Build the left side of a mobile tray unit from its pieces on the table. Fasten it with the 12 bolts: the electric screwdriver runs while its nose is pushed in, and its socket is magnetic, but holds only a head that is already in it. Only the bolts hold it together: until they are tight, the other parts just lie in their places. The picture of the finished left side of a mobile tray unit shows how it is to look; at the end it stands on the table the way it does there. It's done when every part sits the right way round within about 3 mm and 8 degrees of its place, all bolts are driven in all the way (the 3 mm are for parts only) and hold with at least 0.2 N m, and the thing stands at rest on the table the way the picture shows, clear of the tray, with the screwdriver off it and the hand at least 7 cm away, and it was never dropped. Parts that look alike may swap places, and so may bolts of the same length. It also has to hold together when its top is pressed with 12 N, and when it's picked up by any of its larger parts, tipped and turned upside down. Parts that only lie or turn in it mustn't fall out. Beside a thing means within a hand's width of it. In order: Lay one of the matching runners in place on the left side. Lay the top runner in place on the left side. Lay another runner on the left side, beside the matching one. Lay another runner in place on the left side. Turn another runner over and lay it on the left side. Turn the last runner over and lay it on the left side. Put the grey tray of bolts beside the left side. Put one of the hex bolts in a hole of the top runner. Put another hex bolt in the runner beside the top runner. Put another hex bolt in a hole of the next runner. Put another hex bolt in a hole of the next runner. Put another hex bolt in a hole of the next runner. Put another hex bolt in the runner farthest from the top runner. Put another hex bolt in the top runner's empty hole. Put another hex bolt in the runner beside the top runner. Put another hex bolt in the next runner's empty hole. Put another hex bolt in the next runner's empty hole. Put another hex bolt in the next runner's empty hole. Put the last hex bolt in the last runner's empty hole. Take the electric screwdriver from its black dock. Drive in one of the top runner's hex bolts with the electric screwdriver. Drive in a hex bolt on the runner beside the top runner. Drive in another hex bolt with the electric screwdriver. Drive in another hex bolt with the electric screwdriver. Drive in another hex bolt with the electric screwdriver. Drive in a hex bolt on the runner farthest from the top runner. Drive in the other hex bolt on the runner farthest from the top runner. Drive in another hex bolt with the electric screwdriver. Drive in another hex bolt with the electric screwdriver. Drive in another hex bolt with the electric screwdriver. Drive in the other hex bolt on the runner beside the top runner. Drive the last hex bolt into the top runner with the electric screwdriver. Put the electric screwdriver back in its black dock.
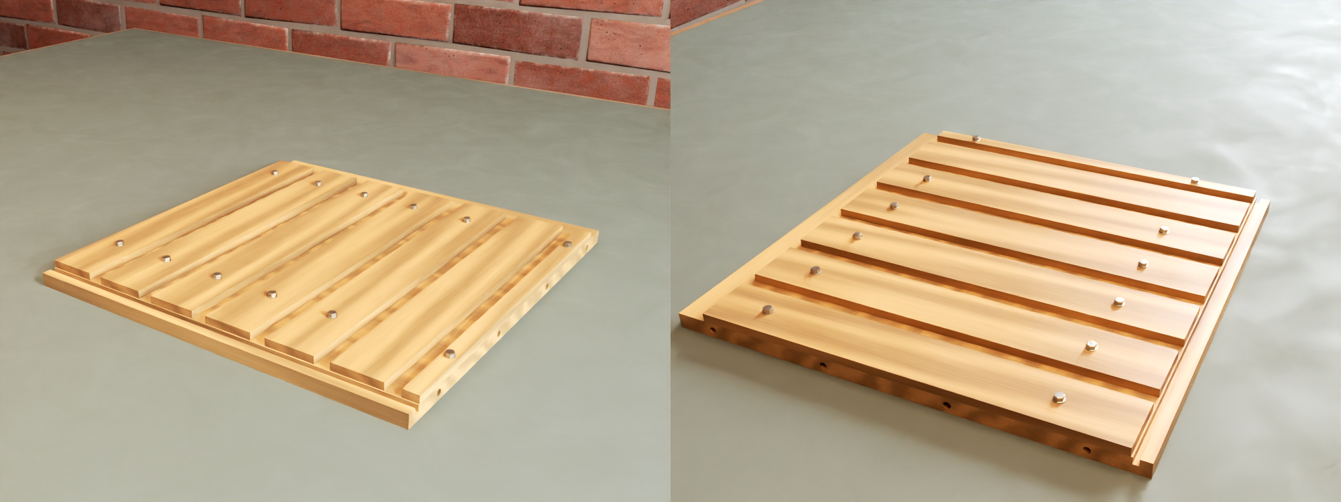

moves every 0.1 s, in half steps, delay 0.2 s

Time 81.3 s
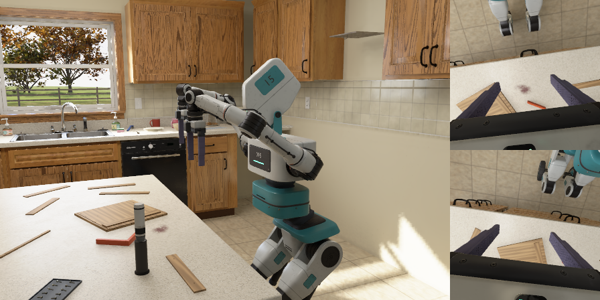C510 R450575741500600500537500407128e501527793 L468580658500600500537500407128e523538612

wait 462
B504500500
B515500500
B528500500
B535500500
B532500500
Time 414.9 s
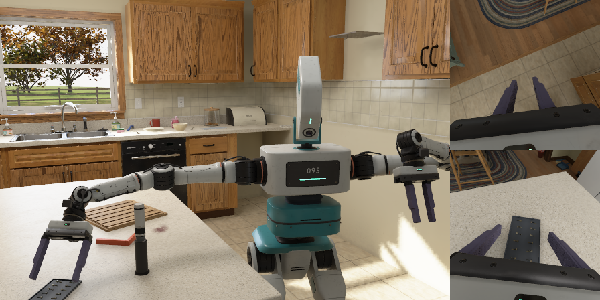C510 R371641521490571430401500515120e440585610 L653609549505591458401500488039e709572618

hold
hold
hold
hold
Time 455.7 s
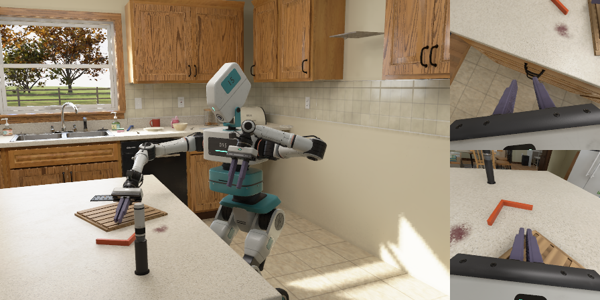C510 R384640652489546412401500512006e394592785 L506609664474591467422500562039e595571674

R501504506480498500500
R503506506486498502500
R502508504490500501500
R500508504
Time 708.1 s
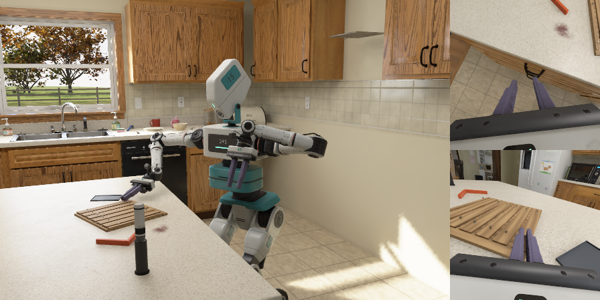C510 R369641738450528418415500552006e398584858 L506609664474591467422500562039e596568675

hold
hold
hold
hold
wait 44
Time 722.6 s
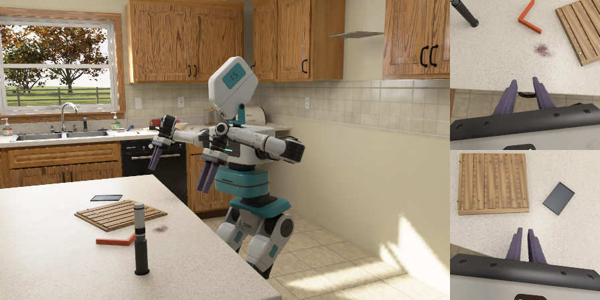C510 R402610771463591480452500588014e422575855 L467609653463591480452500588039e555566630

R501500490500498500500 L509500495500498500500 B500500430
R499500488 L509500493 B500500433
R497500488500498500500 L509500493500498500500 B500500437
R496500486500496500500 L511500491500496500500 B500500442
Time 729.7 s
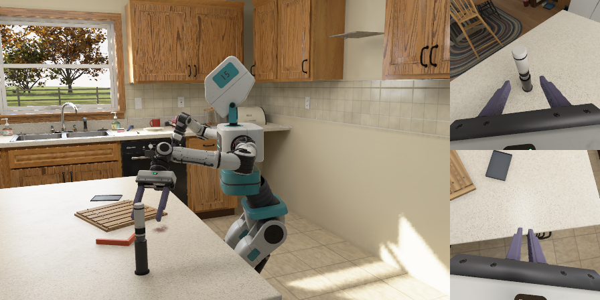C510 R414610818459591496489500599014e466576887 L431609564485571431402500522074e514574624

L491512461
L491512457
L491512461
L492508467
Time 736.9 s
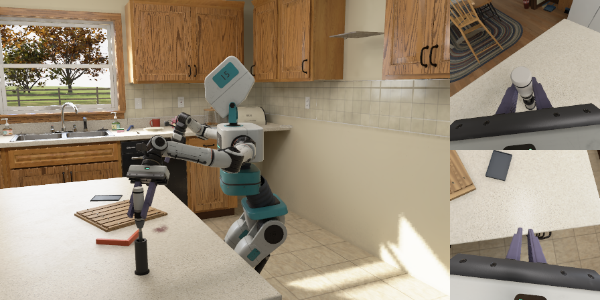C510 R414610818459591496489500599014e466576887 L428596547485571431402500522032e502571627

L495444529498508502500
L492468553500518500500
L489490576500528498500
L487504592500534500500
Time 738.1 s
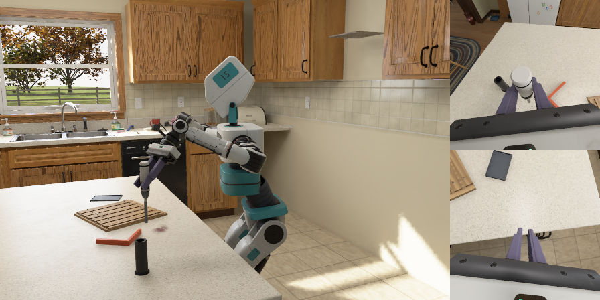C510 R414610818459591496489500599014e466576887 L421590598447570453434500575032e526573624

L490512608502538500500
L490512608502538500500
L490512608502538500500
L490510606502538500500
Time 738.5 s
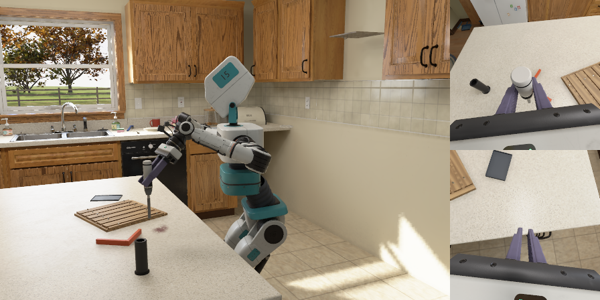C510 R414610818459591496489500599014e466576887 L419593622436571470457500590032e530573625

L490510606502536500500
L490512608500536500500
L492514608500538500500
L492514608502538500500
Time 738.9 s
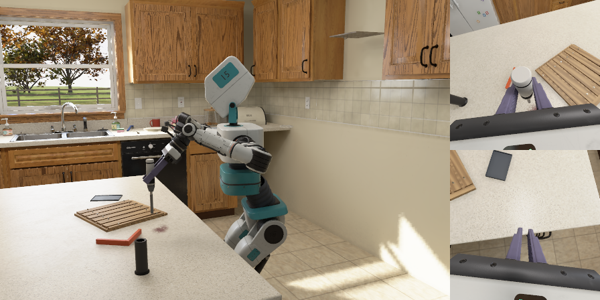C510 R414610818459591496489500599014e466576887 L417596646430571489484500599032e529573624

L492512608502536500500
L494510605500536500500
L494510605500538500500e464496500
L495512597500534500500
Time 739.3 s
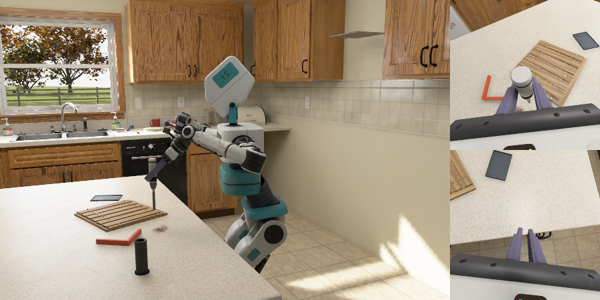C510 R414610818459591496489500599014e466576887 L415599670430571509512500599032e523573624

L496516587500530500500
L497522563502522500500e476500501
Re498506498 L500524536502512500500
L502522516500506500500e500502500
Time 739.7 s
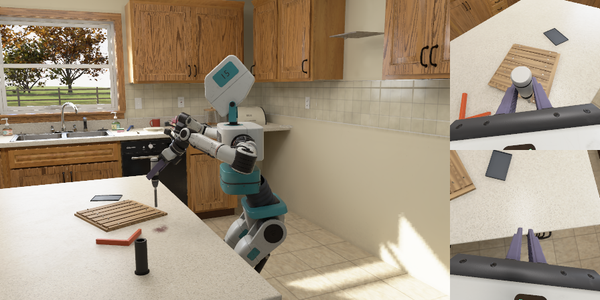C510 R414610818459591496489500599014e466575887 L414603688434571525534499594032e515573624

L500520504
L500510498
L500506498
hold
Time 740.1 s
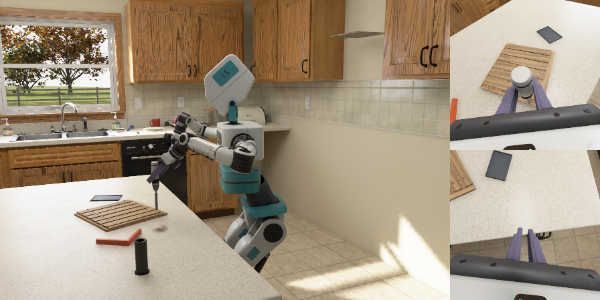C510 R414610818459591496489500599014e466575887 L414607690435571526537499593032e515573624

hold
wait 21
L502500500
L502504500
L502508500
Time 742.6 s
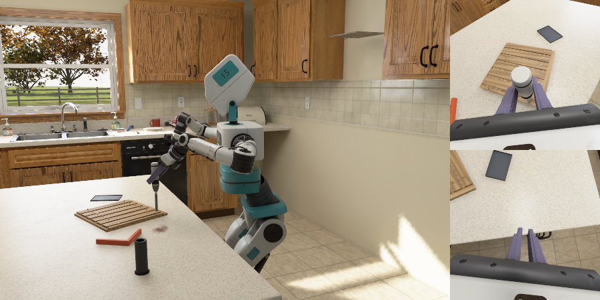C510 R414610818459591496489500599014e466575887 L414607690435571526537499593032e515574624

L502510500
L502508500
L504504500
L506502499
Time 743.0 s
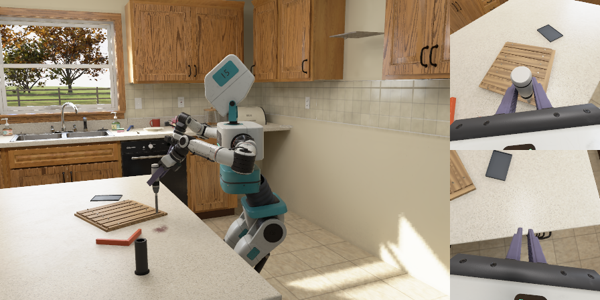C510 R414610818459591496489500599014e466575887 L414610690434571526537499593032e515574624

L504500502
L500500504
L496500504
L494500501
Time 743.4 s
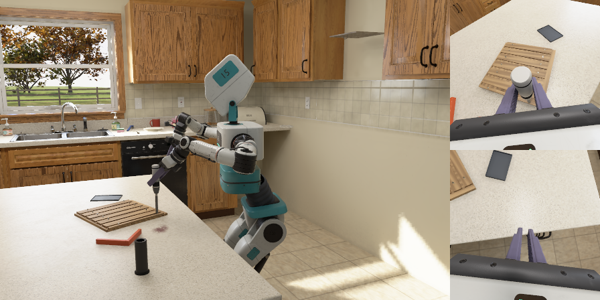C510 R414610818459591496489500599014e466575887 L415610690434570526537500593032e516574624

L497500494
L501498494
hold
L504500500
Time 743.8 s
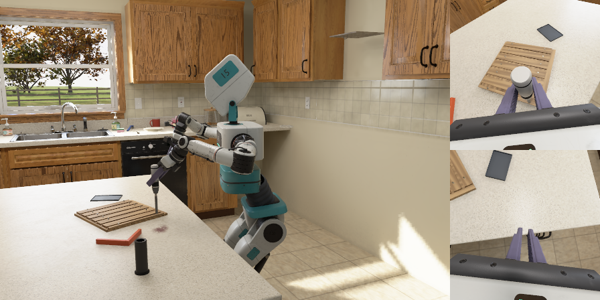C510 R414610818459591496489500599014e466575887 L414610690435571527537499593032e515574624

L504504502
L502508502
L502512500
L502514500
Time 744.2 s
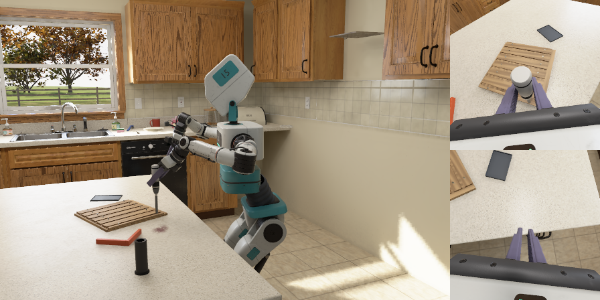C510 R414610818459591496489500599014e466575887 L414610690434570526537499593032e516574624

hold
hold
hold
hold
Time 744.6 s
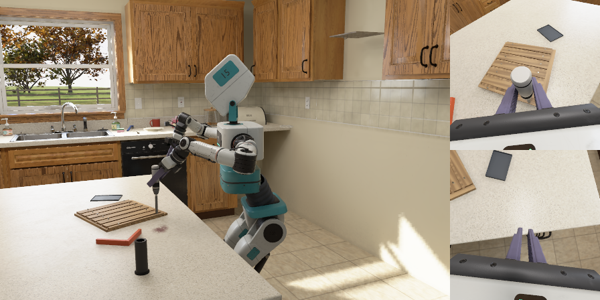C510 R414610818459591496489500599014e466575887 L414611690434570527537499593032e516574624

hold
L502510500
L502514500
L502516500
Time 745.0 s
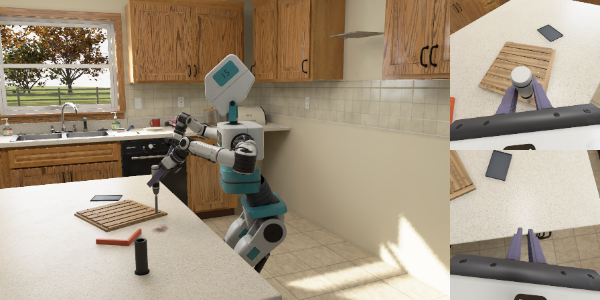C510 R414610818459591496489500599014e466575887 L414611690434570527537499593032e516574624

hold
hold
hold
hold
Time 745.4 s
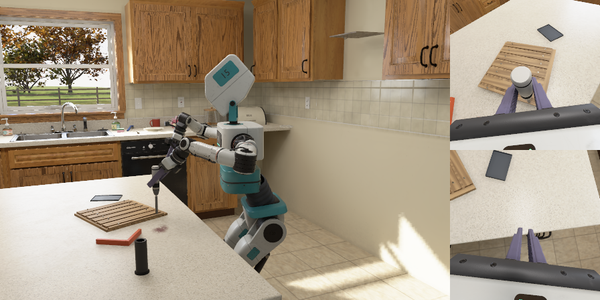C510 R414610818459591496489500599014e466575887 L415611690434570526537500593032e516574624

hold
hold
hold
L502512500
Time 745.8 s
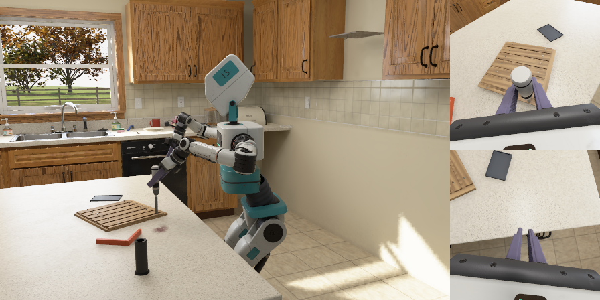C510 R414610818459591496489500599014e466575887 L415611690434570526537500593032e516574624

hold
L502512498
hold
hold
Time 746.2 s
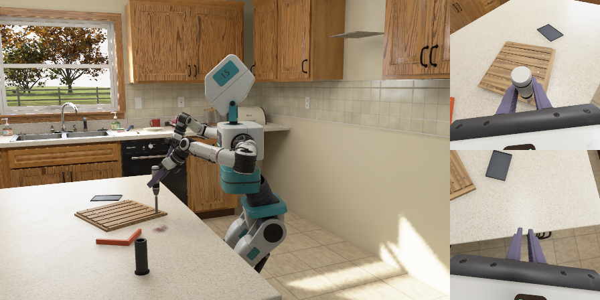C510 R414610818459591496489500599014e466575887 L415611690434570527537499593032e516574624

L502512500
hold
L502512500
hold
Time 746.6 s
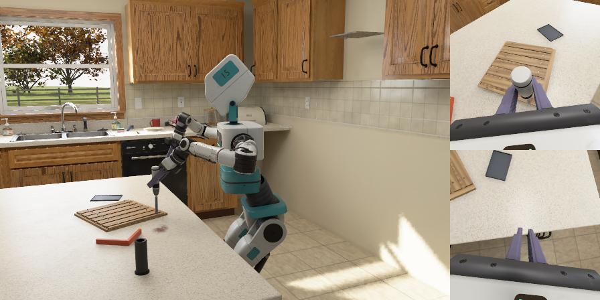C510 R414610818459591496489500599014e466575887 L415612690434570527537499593032e517574624

hold
L502512500
hold
hold
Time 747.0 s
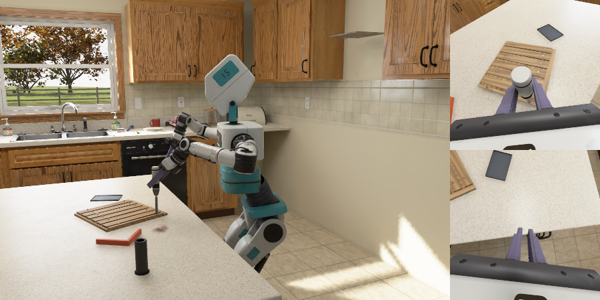C510 R414610818459591496489500599014e466575887 L415612690434570527537499593032e517574624

hold
hold
hold
hold
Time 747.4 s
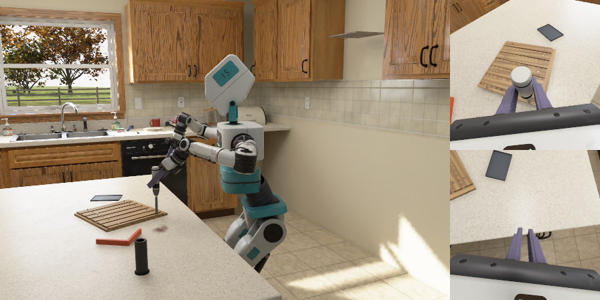C510 R414610818459591496489500599014e466575887 L415612690434570527537499593032e517574624

hold
L502512500
hold
hold
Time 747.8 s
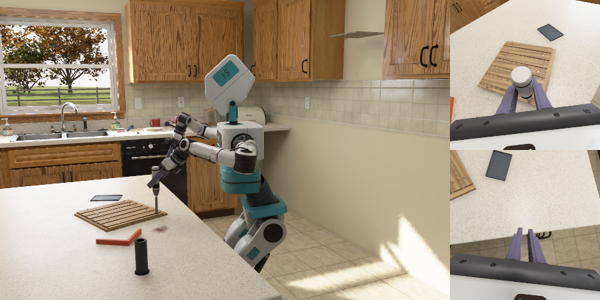C510 R414610818459591496489500599014e466575887 L415612690434570526537500593032e516574624

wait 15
L500508500
L500504502
L499502508494500497500
L498502516487500495500
L495504527479500494500
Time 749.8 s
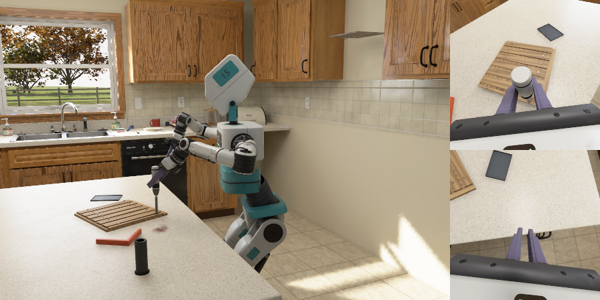C510 R414610818459591496489500599014e466575887 L414611691434571525537501593032e514574624

L496508535471502495500
L494510537469502494500
L494510535469500496500
L497506527477500497500
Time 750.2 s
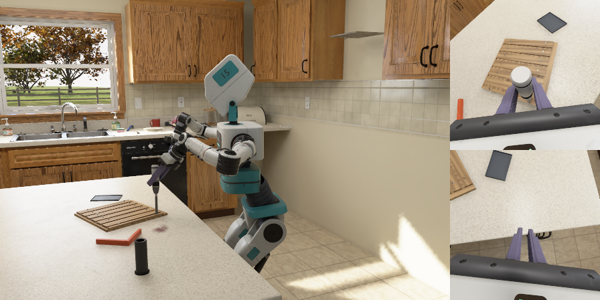C510 R414610818459591496489500599014e466575887 L413612698437577510537519591032e495576629

L498498514488500497500
L500484498504500500500
L500472486517502504500
L489464489525502505500
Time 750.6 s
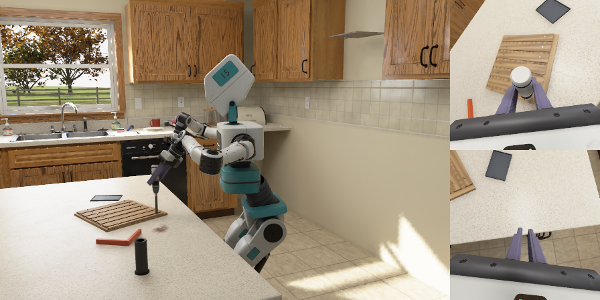C510 R414610818459591496489500599014e466575887 L412613701439579502537526589032e485576633

L472466503531502504500
L454468519531504504500
L445472533527504505500e487500506
Re500500500 L455488531519504504500
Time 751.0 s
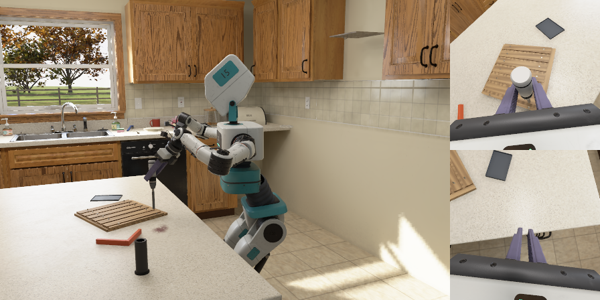C510 R414610818459591496489500599014e466575887 L407605701436575520539508592032e493576630

L472506519510502503500
L487516510
L496514502502500502500
L502512500
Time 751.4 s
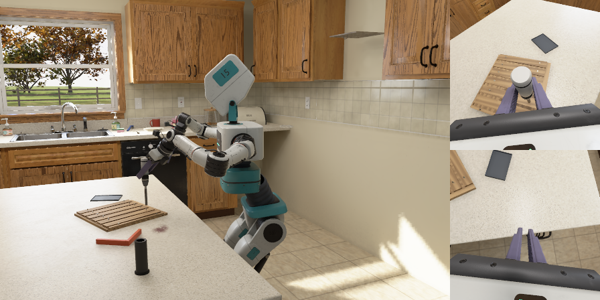C510 R414610818459591496489500599014e466575887 L399606706436571528540500592032e489578631

hold
L500500500
hold
hold
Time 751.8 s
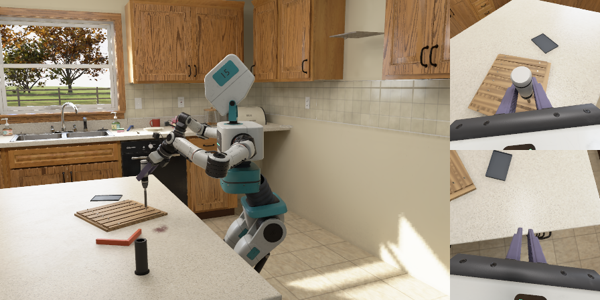C510 R414610818459591496489500599014e466575887 L399607706435571529540499592032e490579631

hold
hold
hold
hold
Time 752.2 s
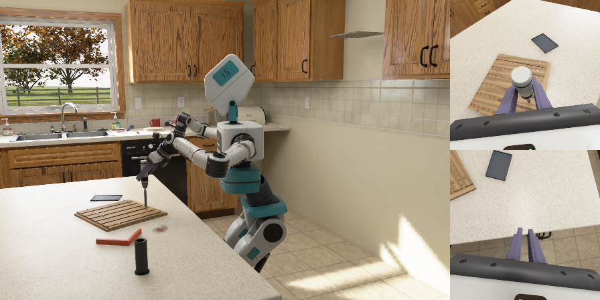C510 R414610818459591496489500599014e466575887 L399608706435571529540499592032e490579631

hold
hold
hold
hold
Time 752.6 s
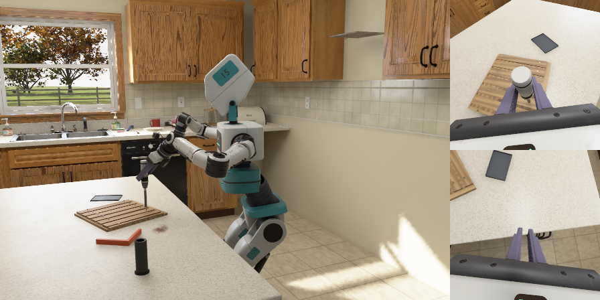C510 R414610818459591496489500599014e466575887 L399607706435571529540499592032e490579631

hold
hold
hold
hold
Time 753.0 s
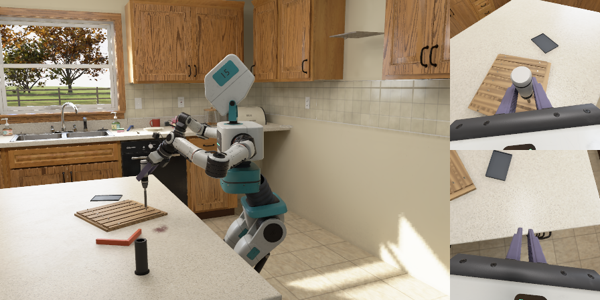C510 R414610818459591496489500599014e466575887 L399607706435571529540499592032e490579631

hold
hold
hold
hold
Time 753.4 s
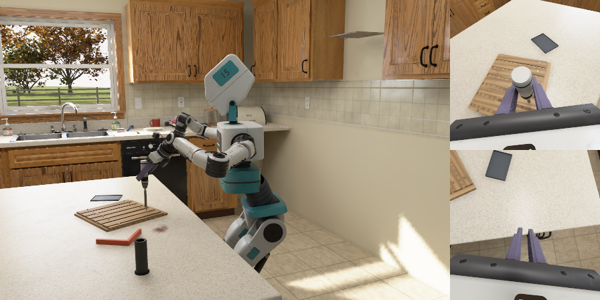C510 R414610818459591496489500599014e466575887 L399607706435571529540499592032e490579631

hold
hold
hold
L502502500
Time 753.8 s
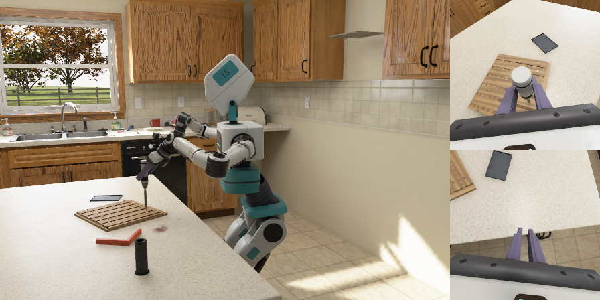C510 R414610818459591496489500599014e466575887 L399607706435571529540499592032e490579631

L504506500
L504508500
L502510500
L502506502
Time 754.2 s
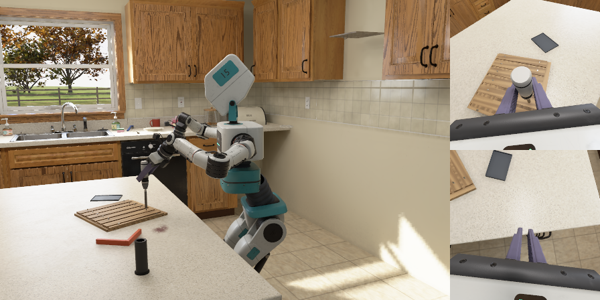C510 R414610818459591496489500599014e466575887 L400609706435571529540499592032e491579631

L506504499
L506504501
L502504504e496494500
L496504504
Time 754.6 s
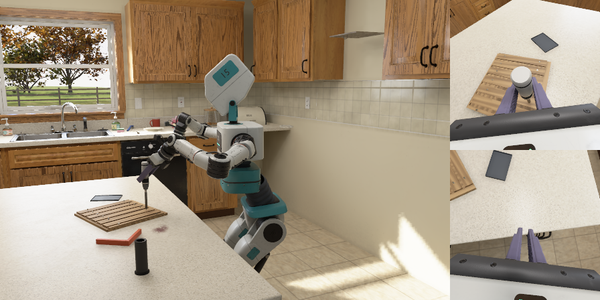C510 R414610818459591496489500599014e466575887 L400609706435570529540500592032e491579630

L492504503
L494504499
L497504494
L501504494
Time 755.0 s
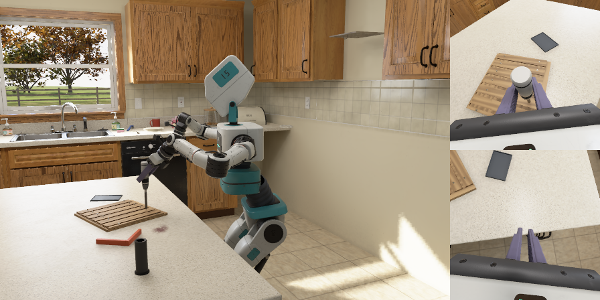C510 R414610818459591496489500599014e466576887 L400609706436571529540500591032e490579631

L502500500
L502504500
L502508502
L502512500
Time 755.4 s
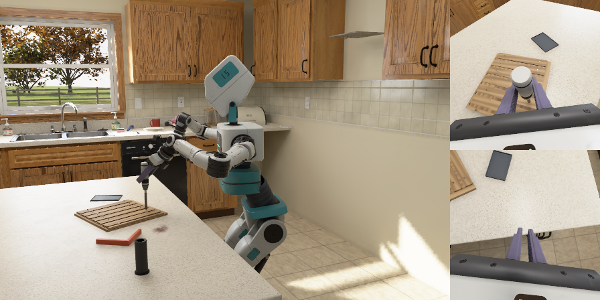C510 R414610818459591496489500599014e466576887 L400610706435570529540499592032e491579630

L502514500
hold
hold
hold
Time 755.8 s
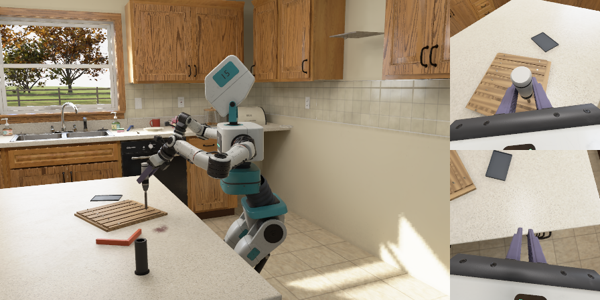C510 R414610818459591496489500599014e466576887 L400611706435570529540500592032e491579630

hold
hold
L502510500
L502512500
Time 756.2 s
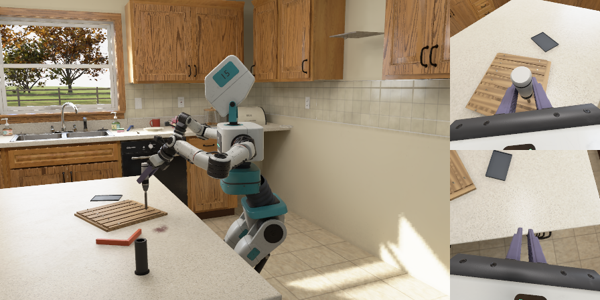C510 R414610818459591496489500599014e466576887 L400611706435570529540500592032e491579630

L502516498
hold
hold
hold
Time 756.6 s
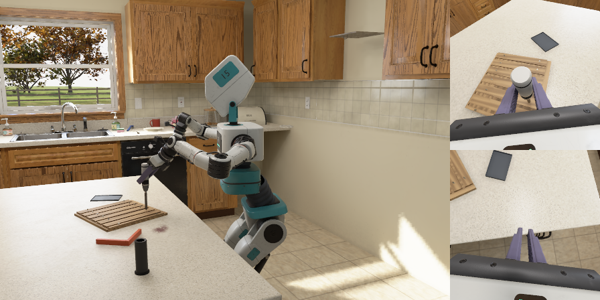C510 R414610818459591496489500599014e466576887 L400611706434570529540499592032e492579630

hold
hold
hold
hold
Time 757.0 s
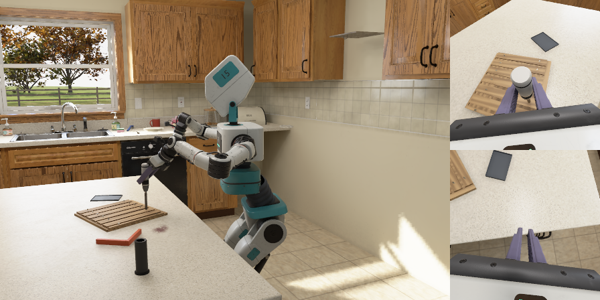C510 R414610818459591496489500599014e466576887 L400611706435570529540499592032e492579630

L500514500
hold
hold
hold
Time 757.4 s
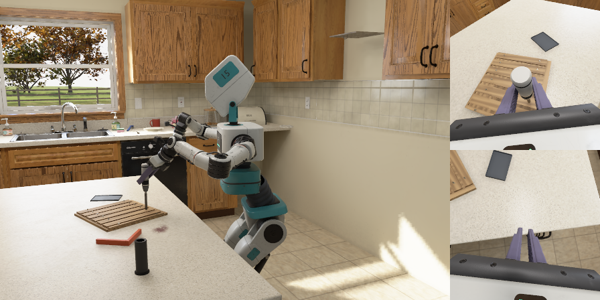C510 R414610818459591496489500599014e466576887 L400611706435570529540500592032e492580630

hold
hold
hold
hold
